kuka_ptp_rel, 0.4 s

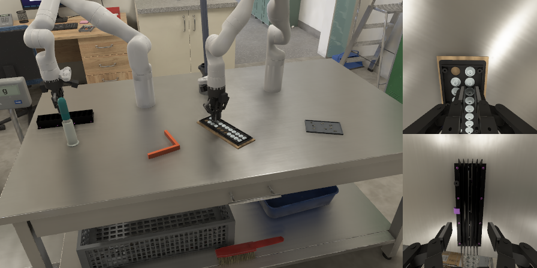R joints -112 53 -70 113 60 69 103, 156 -696 92, -14 1 -99, 99 0 -14, 64. L joints 32 47 -35 102 37 44 67, 330 -42 44, 0 0 -100, -45 89 0, 17. Camera 1579 -364 778, -82 17 -54, 21 98 -2

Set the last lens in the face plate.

L: PTP_REL {A1 0.34, A2 0.69, A3 0.59, A4 0.15, A5 0.55, A6 -0.87, A7 -0.40}
